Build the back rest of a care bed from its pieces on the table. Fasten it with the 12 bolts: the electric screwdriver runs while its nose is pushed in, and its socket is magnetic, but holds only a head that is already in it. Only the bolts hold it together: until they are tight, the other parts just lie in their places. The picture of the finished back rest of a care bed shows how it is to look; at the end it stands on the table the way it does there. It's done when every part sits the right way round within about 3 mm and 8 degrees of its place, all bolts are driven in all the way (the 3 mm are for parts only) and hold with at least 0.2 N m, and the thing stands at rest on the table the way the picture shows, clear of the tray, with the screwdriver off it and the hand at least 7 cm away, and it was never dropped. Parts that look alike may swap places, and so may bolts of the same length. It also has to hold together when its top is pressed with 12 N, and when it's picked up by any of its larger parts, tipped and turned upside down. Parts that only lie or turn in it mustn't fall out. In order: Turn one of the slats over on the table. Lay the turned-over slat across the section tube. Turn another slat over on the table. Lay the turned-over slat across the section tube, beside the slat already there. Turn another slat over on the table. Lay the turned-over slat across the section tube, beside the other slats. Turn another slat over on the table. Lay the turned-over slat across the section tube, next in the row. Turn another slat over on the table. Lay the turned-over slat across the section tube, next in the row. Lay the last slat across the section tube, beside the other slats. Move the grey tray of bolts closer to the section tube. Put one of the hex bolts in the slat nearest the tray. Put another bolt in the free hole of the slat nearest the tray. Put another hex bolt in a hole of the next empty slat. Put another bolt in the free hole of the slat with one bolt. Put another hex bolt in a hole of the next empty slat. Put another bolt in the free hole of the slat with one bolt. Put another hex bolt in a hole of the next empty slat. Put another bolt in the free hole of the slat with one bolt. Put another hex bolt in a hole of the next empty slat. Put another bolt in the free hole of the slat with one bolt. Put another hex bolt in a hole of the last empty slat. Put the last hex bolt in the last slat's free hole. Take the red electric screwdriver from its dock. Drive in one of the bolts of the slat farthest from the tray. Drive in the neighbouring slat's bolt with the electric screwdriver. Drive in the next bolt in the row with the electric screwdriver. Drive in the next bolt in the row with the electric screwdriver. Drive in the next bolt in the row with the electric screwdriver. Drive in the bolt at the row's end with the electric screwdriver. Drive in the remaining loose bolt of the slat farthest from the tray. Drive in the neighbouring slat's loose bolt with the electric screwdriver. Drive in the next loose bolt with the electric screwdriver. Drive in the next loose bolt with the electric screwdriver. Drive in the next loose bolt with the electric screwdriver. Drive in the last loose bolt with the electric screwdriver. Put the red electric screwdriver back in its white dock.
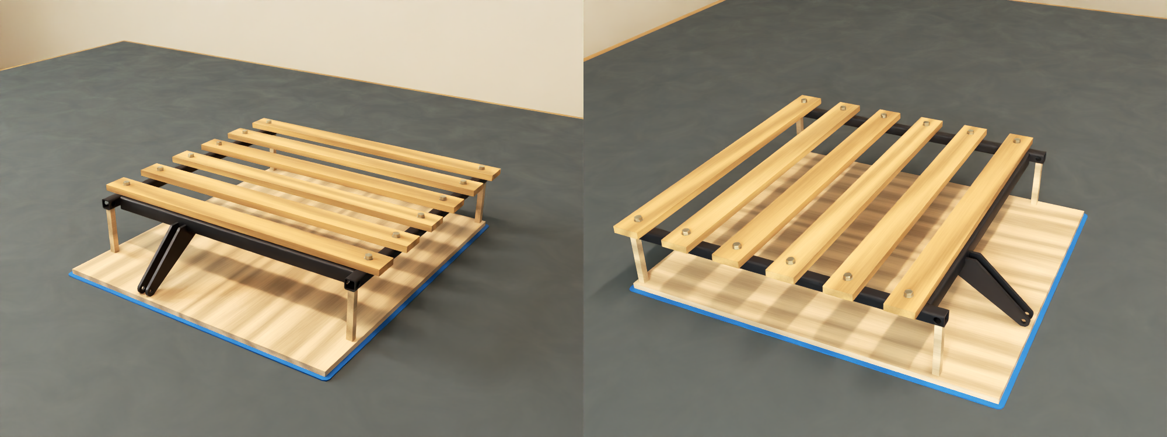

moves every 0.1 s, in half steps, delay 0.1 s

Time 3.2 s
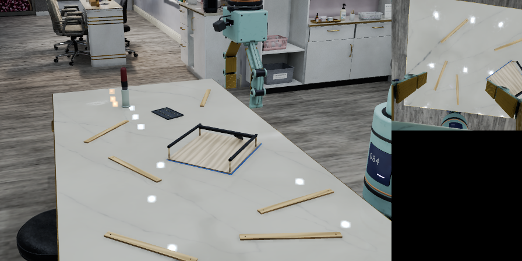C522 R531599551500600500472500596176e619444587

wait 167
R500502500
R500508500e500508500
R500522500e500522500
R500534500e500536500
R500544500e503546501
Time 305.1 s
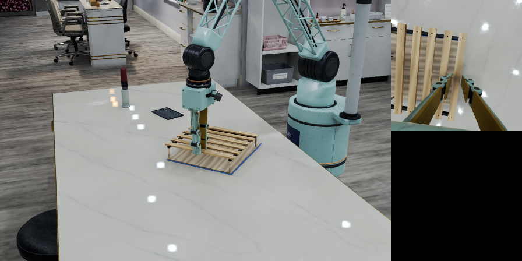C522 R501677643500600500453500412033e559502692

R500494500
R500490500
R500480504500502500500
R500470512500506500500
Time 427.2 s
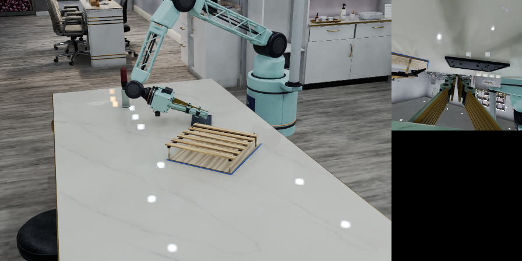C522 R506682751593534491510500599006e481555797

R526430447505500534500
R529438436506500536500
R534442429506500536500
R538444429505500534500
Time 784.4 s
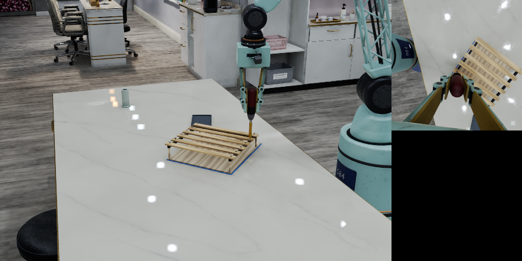C522 R552646668500600504400500502032e627471659

hold
hold
hold
hold
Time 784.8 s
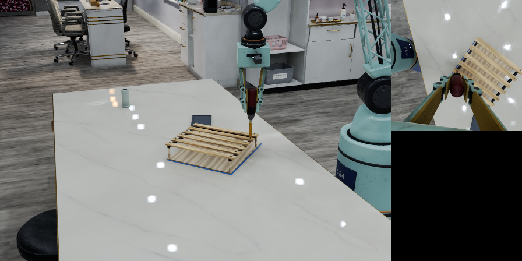C522 R552646668500600504400500502032e627471659

hold
hold
hold
hold
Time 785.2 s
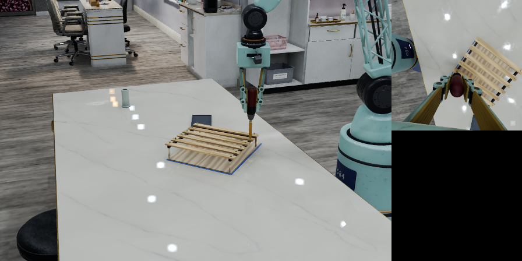C522 R552646668500600504400500502032e627471659

hold
hold
hold
R499502498
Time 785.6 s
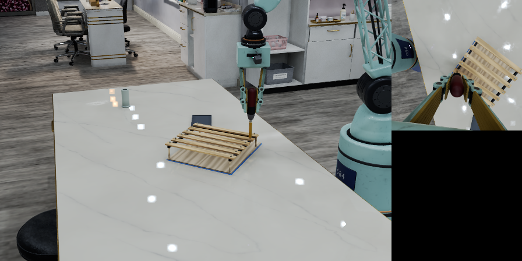C522 R551646668500600504400500502032e627471659

R499506498
R500510500
R500512500
R501510502
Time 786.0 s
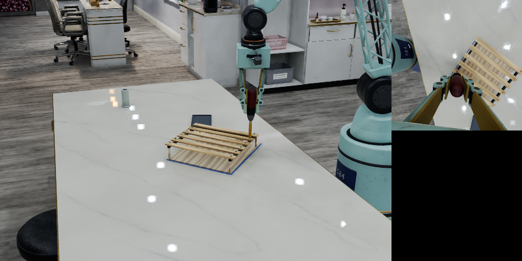C522 R551647668500600503400500502032e627471659

hold
R499508503500500500500
hold
hold
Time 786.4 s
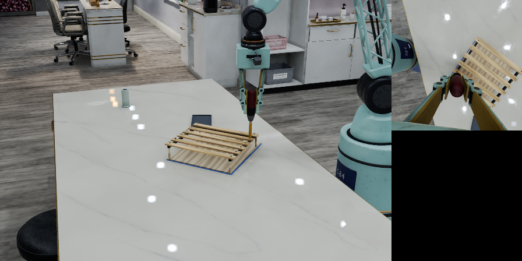C522 R551647668501600503400501502032e626472660

hold
R500506500
hold
hold
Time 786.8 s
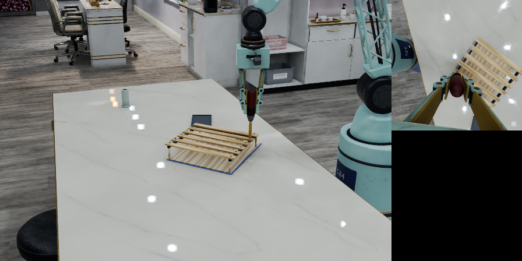C522 R551647668501600503400501502032e626472660

hold
R501506502
hold
hold
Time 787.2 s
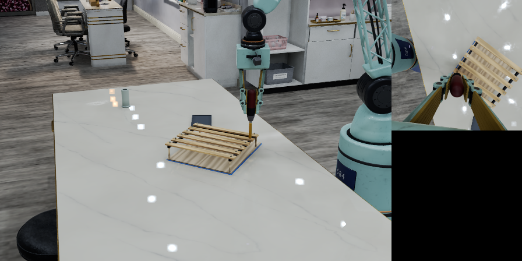C522 R551647668501600503400501502032e626472660

hold
hold
hold
hold
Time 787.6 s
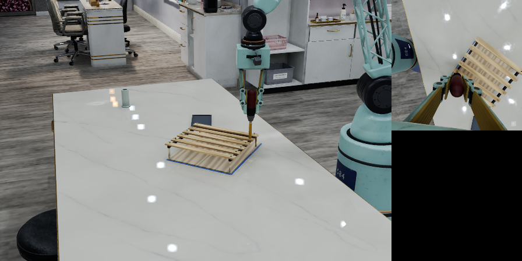C522 R551647668501600503400500502032e626472660

hold
hold
hold
hold
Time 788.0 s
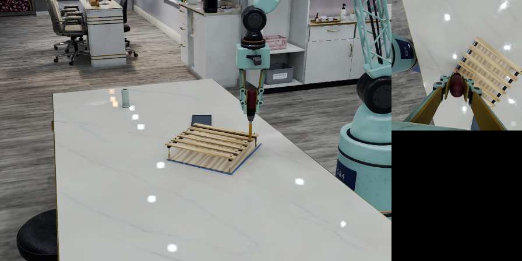C522 R551647668501600503400500502032e626472660

R500504500
hold
hold
hold
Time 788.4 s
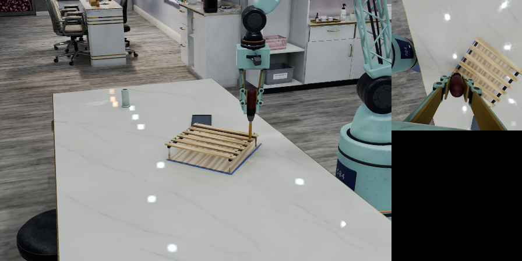C522 R551647668501600503400501502032e626472659

hold
hold
R500506500
hold
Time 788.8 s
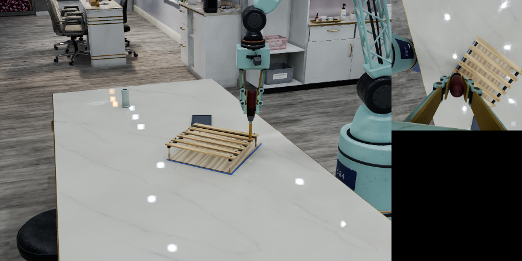C522 R551647668501600503400501502032e626472660

hold
R501506502
hold
hold
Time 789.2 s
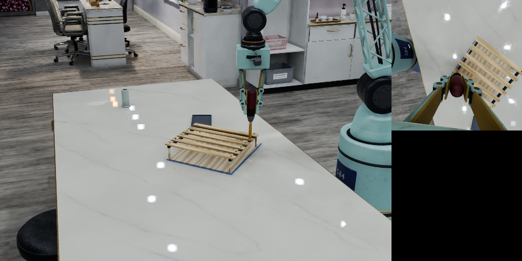C522 R551648668501600503400500502032e625472660

hold
hold
R499506503
hold
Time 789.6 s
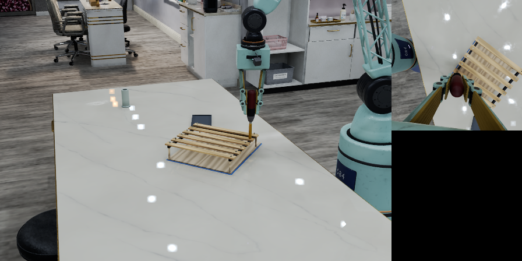C522 R551648668501600503400500502032e625472660

hold
R500506500
hold
hold
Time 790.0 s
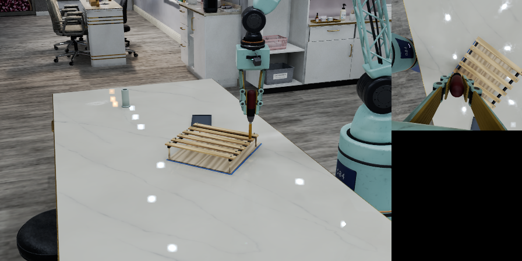C522 R551648668501600503400501502032e625472660

hold
hold
R500506500
hold
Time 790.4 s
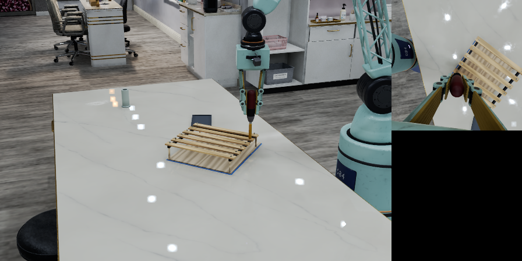C522 R551648668501600503400501502032e625472660

hold
hold
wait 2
R500504500
R500502500
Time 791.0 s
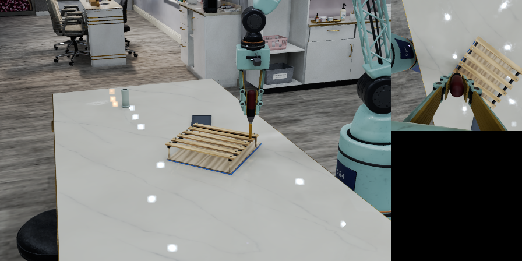C522 R551648668501600503400501502032e625472660

R502500499
R502500499
R502500499
R500500500
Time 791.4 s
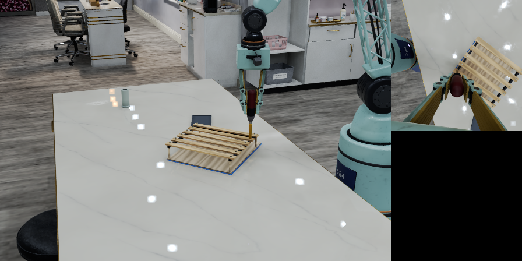C522 R551647668500600504400500502032e626472659

hold
hold
hold
hold
